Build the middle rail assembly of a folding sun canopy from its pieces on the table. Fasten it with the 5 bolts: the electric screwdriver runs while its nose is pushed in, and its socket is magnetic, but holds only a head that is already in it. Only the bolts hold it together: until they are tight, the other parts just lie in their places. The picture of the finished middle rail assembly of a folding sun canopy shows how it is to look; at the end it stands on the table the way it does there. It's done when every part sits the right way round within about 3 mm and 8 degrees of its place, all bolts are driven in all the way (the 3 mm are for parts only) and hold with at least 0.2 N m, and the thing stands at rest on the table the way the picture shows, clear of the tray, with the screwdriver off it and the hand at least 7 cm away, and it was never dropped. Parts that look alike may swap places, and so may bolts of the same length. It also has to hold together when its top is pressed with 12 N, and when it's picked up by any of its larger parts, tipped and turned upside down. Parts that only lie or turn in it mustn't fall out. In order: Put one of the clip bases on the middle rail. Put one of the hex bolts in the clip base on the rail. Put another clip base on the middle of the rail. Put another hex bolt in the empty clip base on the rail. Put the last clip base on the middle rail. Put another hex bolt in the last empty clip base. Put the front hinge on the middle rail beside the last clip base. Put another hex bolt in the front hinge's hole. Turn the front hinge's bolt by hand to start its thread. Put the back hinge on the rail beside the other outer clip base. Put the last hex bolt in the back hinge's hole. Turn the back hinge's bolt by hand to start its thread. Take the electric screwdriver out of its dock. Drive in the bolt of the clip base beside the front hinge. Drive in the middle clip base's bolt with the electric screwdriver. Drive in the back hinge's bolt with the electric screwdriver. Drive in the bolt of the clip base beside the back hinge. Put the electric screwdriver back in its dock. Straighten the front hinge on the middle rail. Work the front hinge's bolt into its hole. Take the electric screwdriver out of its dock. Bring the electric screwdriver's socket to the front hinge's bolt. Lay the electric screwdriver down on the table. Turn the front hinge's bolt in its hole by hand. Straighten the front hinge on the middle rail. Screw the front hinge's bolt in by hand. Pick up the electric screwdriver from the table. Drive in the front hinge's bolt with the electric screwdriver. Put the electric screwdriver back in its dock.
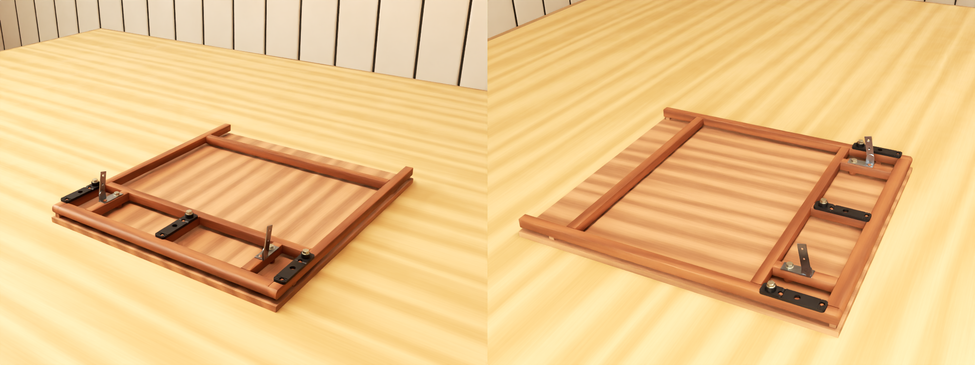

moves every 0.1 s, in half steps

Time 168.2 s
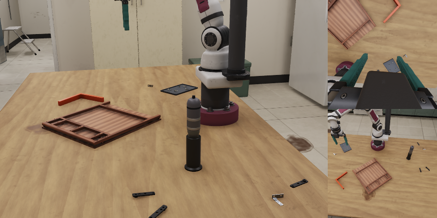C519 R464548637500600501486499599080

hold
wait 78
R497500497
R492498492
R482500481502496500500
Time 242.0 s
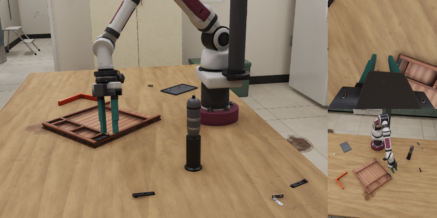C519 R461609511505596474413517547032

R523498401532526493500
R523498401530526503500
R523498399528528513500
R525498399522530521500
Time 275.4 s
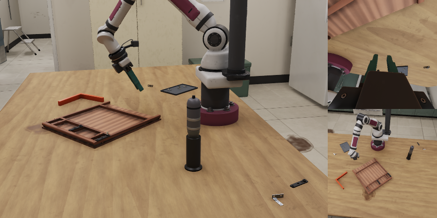C519 R479606621547586517461503592024

R571502592509520477500
R569504592509520479500
R569504592509520479500
R567504591509520479500
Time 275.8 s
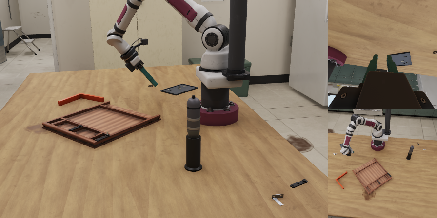C519 R493606640561578513476503597024

R567508593507520479500
R567510595507520479500
R567512593507522479500
R564514588504520481500
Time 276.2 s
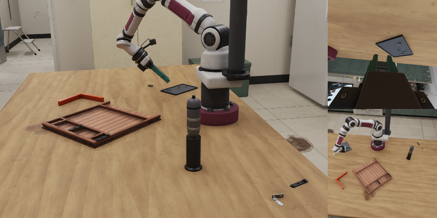C519 R507608659573568504492502600024

R556520578504518482500
R546526566504514484500
R533532546505508489500
R518532529504504493500
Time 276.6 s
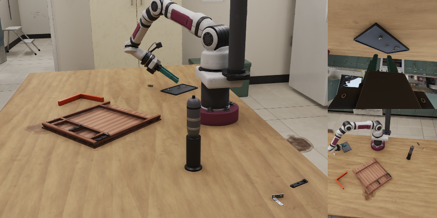C519 R517613672580560496503501600024

R507528514
R503518507
R502508502
hold
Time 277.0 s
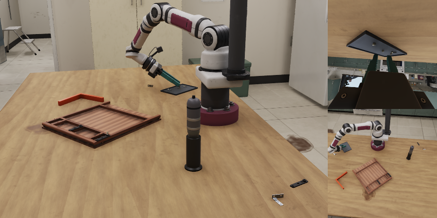C519 R518617674581558497504500600024

hold
hold
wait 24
R500502500500500500494
R500506502
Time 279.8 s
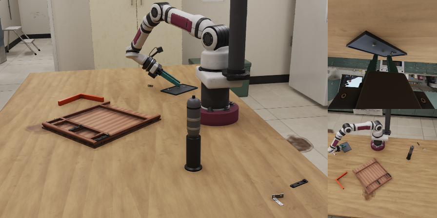C519 R518617674581559497504500600020

R500508502500498500494
R500510500500498500494
R498512500
R498512500
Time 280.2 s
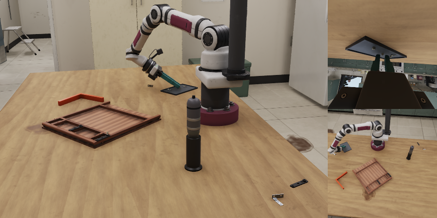C519 R518619674581558497503500600012

R500510500
R500508500
R500506500
R500500500
hold
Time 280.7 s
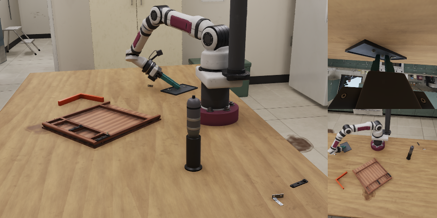C519 R518620674581558498503500600012

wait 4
R500500500500500500496
hold
R500500500500500500496
R500500500500500500497
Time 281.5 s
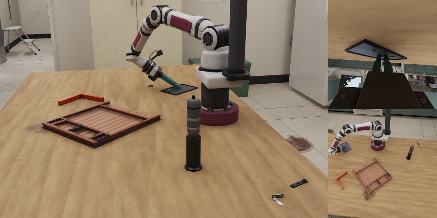C519 R518620674581559498503500600007

hold
hold
hold
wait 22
R500494498
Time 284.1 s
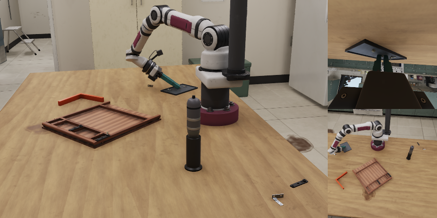C519 R518620674581559498503500600006

R498486498
R492476490497498503500
R484468480492494508500
R471464458485490513500
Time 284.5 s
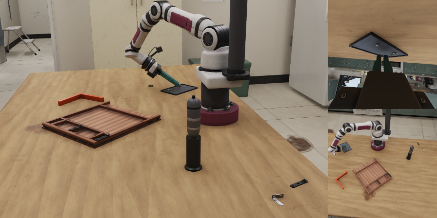C519 R516616672579561498501502600006

R456466441479484520500
R444474424474480525500
R436482412471478530500
R430484402470478532500
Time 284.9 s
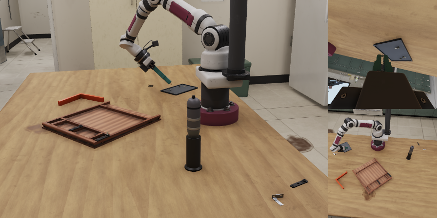C519 R505610657568573497485518597006

R429484400470478532500
R430484402470478532500
R434488403472478533500
R434490403474480533500
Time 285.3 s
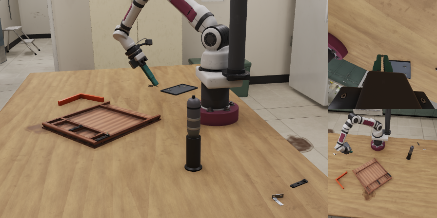C519 R491607637551585493463530588006

R432492400474480533500
R430494400474480533500
R430494400476482533500
R431494398478482532500
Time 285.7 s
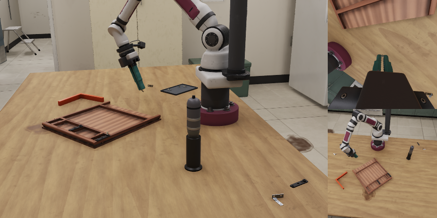C519 R477606617533593485444532576006

R431494398478482532500
R430496402480484532500
R429500406480486532500
R429500406482486533500
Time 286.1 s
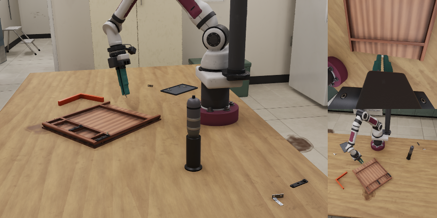C519 R463605597515596476429527565006

R430498404485488531500
R430498402487490532500
R430500402487490532500
R430502402489490530500
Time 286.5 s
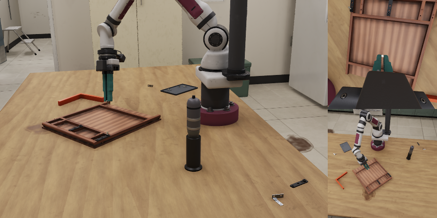C519 R449605577497595468419516556006

R430506402489492528500
R433510407492494527500
R441516417493496523500
R453520436496498519500
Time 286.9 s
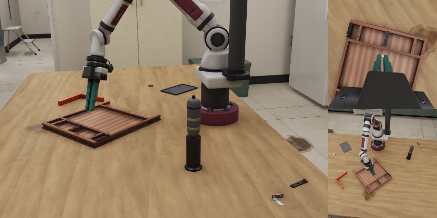C519 R435608558483592464414504551006

R465524455497498514500
R481520475
R490516490
hold
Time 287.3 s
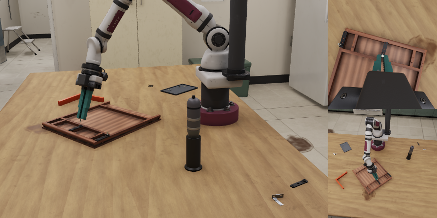C519 R431612552478590463414500550006

hold
R500500500500500502500
hold
hold
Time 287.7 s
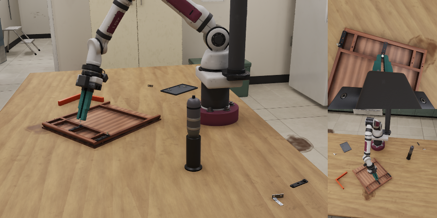C519 R431612552478590462414499550006

hold
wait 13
R500502500
R500504500
R498506500500500502500
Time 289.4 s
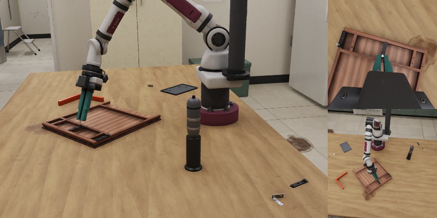C519 R431613552477590462414499550006

R498506500
R500506500
R500506500
R500504498
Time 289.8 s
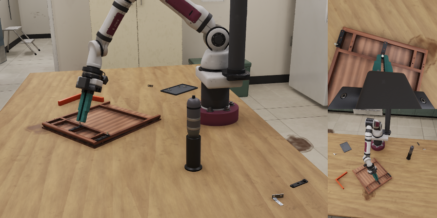C519 R430614552477590462414499550006

R500502498
hold
R502502500
hold
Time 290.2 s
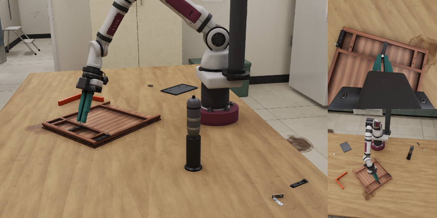C519 R431614552477590462414499550006

R500500502
R498500500
hold
hold
R500502500
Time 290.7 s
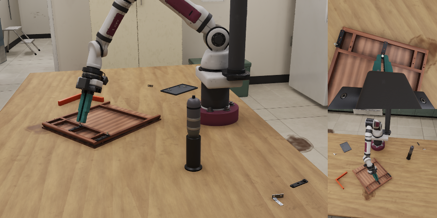C519 R431614552477590462414499550006

hold
R500504500
R500506500
R500506500
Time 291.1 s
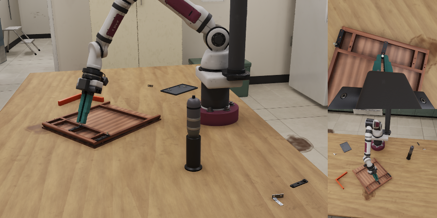C519 R431615552477590462414499550006

R500504500
hold
hold
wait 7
R500500500500500500507
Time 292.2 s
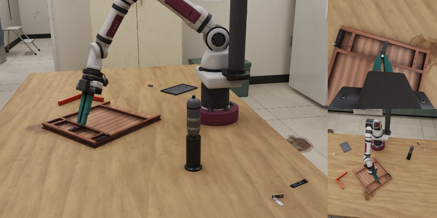C519 R431616552477590462414499550006

hold
hold
hold
hold
